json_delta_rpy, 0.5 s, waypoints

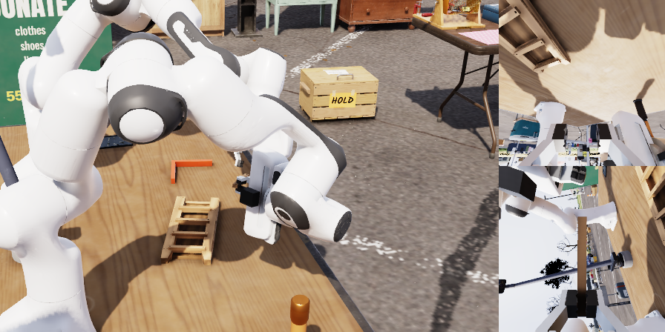R 480 -235 254, -51 86 -4, -13 -12 -98, 8. L 534 -97 238, -31 -34 -89, 74 -67 0, 28. Camera 110 -1511 940, 26 86 -43, 96 -28 2

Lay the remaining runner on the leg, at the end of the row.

{"right": {"position": {"x": 2.9, "y": 57.3, "z": -26.9}, "rotation": {"roll": 3.1, "pitch": 6.4, "yaw": 0.7}, "grip": 0.00}, "left": {"position": {"x": -24.6, "y": -20.9, "z": 4.0}, "rotation": {"roll": 2.1, "pitch": 11.4, "yaw": 9.4}}}
